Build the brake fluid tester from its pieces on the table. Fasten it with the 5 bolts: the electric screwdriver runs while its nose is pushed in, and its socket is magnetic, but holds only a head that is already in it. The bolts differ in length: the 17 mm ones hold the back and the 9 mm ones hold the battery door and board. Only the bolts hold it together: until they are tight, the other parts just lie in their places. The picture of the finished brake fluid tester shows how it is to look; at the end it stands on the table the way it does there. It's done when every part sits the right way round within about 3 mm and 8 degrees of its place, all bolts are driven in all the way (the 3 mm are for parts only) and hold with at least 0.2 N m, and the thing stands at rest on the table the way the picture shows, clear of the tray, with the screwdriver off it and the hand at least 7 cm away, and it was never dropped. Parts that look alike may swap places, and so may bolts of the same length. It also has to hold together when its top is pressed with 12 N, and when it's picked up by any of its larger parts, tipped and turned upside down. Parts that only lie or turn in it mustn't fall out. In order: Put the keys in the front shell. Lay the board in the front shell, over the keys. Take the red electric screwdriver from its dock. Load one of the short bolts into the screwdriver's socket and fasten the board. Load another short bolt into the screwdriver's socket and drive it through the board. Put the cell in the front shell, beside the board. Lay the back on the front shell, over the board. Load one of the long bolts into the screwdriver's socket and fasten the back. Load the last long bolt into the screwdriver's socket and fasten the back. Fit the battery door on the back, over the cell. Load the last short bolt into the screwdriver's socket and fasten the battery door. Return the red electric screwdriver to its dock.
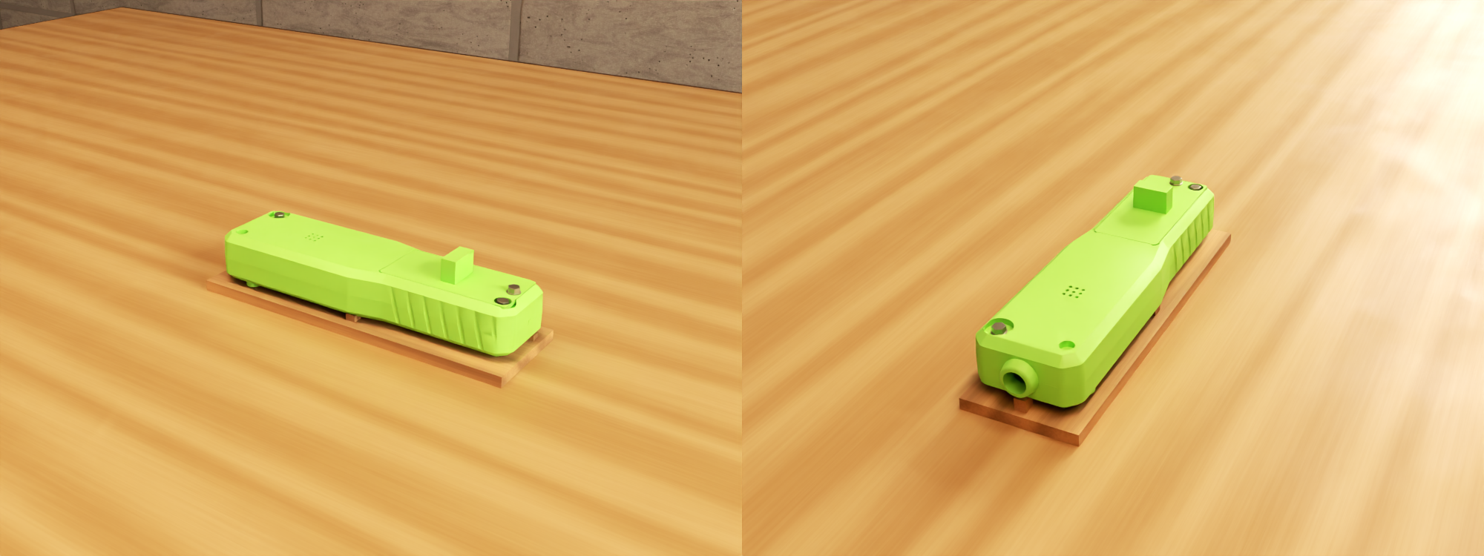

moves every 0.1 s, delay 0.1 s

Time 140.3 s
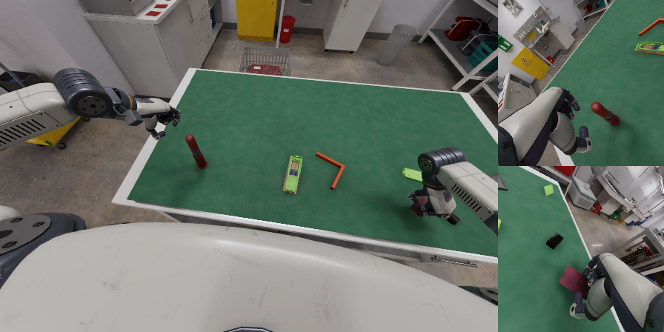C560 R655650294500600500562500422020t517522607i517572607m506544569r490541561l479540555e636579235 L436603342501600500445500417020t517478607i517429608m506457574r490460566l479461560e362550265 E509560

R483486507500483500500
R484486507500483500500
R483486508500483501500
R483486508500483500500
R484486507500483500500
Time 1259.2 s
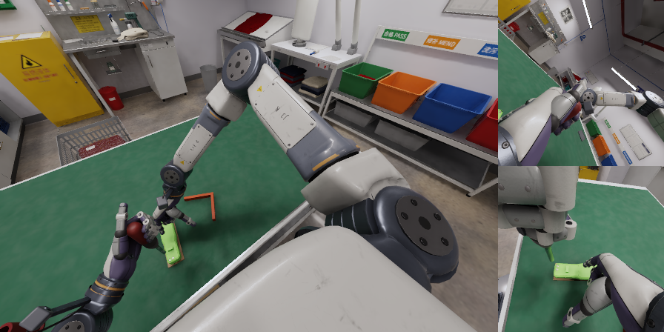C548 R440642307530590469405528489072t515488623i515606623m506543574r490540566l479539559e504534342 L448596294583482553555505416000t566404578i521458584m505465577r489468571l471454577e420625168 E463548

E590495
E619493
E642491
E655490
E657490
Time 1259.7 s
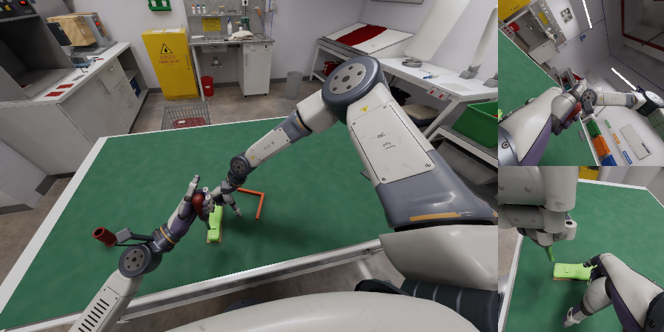C546 R494643327507590458415528545072t515488623i515606623m506543574r490540566l479539559e567535319 L494597312598482497497505400000t566404578i521458584m505465577r489468571l471454577e399625224 E497546

E647491
E627492
E598494
E564496
hold
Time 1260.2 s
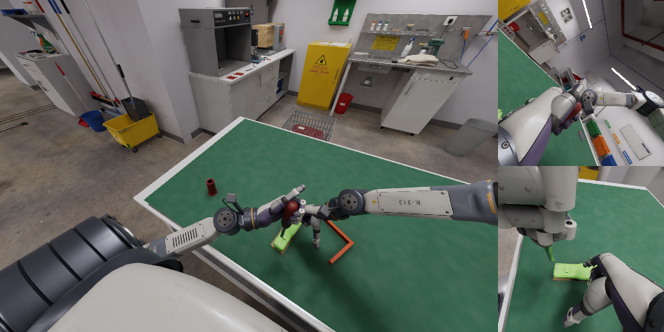C544 R554644311480590462459528587072t515488623i515606623m506543574r490540566l479539559e608536261 L544598299577482439438505421000t566404578i521458584m505465577r489468571l471454577e415626285 E534544

hold
hold
hold
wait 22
R498500500500500501500 L498499502
R494499499501501504500e501502499 L494499507
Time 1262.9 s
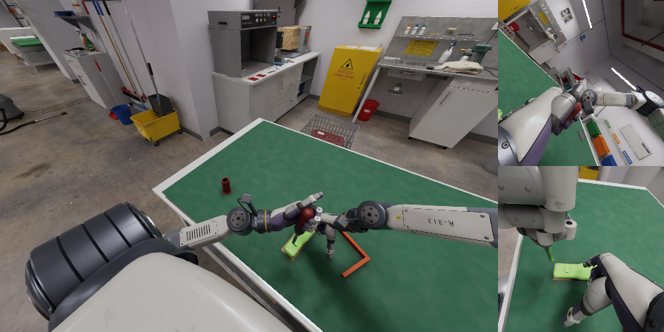C543 R557644308478590463463528589072t515488623i515606623m506543574r490540566l479539559e609536256 L547598297574482435435505425000t566404578i521458584m505465577r489468571l471454577e418626289 E537544

R488498498501502507500 L489500514501499500500
R483497497501503511500 L482500524501498500500
R480495497502504515500e518523485 L476499531501497500500
R482493497503506517500 L473499535500497500500
R484491498504507518500 L471499537500497500500
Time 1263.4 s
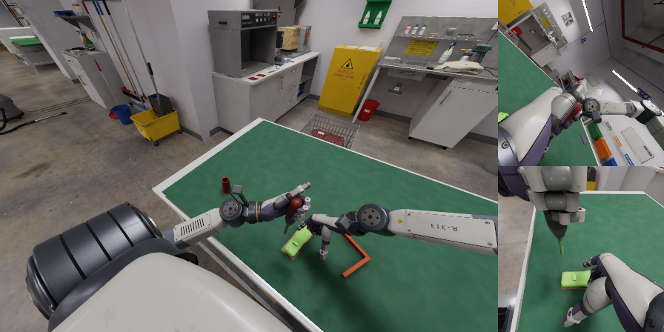C543 R549642307461586467463519591072t515488623i515606624m506543574r490540566l479539559e616544250 L539597308576482437437505422000t566404578i521458584m505465577r489468571l471454577e414625285 E537544

R488490499504508518500 L469498537501496500500e489492494
R492489500504509517500 L469498537501496500500
R497488500505509516500 L468498537500497500500
R503488500505510515500 L469499536500497500500
R509488500505512515500 L469499537501497500500
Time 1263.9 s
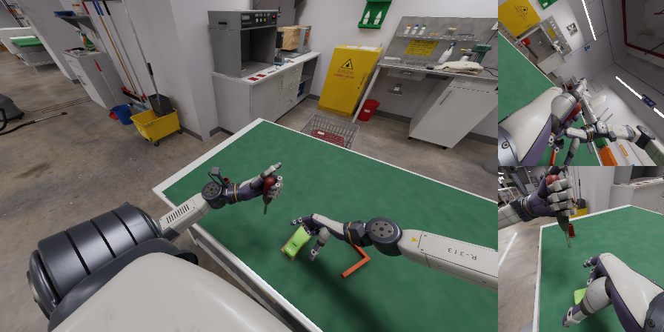C543 R544636307433572481474502597072t515488623i515606624m506543574r490540566l479539559e625562234 L523597327580482442442505419000t566404578i521458584m505465576r489468571l471454577e409622282 E537544

R514487500505513514500 L470498536501497500500e496495505
R520488499505514512500 L470497536500497500500
R526490497505515511500 L470498536500496500500e496495508
R531492494505516510500 L469500536501496499500
R538493491505517508500 L469500536501497499500e498496510
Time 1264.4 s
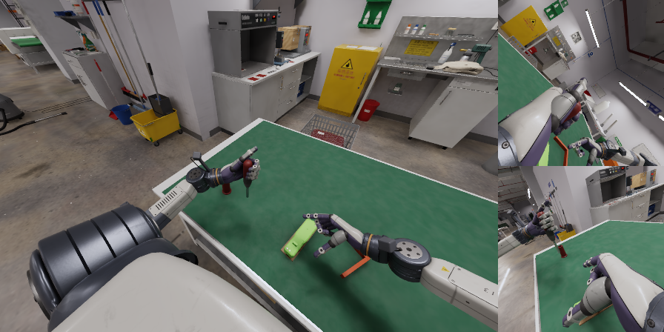C544 R553629308417556506500490599072t515488623i515606624m506543574r490540566l479539559e629577211 L507596346583482447447506415000t566404578i521458584m505465576r489468571l471454577e407620285 E537544

R543494487504517506500 L469499536500497500500r500500496
R545497484503516504500 L469498536500497500500
R546498482502516502500 L469498537501497500500
R546499480502516501500 L470498536501497500500l500501499e499492518
R545498478501515500500 L474501531501497500500m500499494
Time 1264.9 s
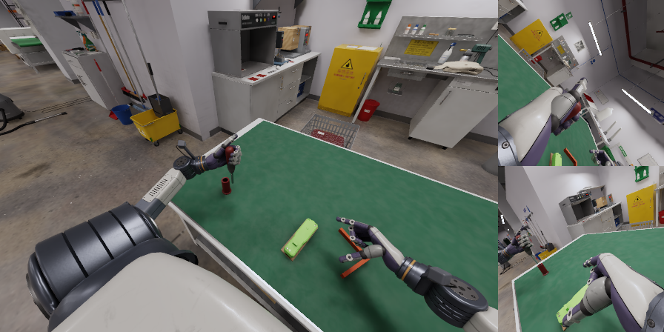C543 R576626301419549533530485594072t515488623i515606624m506543574r490540566l479539559e628582185 L491596366586481452452507412000t566404578i521458584m505465576r489468570l471454577e407617293 E537544

R542499476500514498500 L479506523500498500500
R541498475500513496500 L487511514
R540498473499512495500 L494512507500499501500m500499494l500501498
R540498471498512495500 L499511502
R539497470497511494500 L500507500
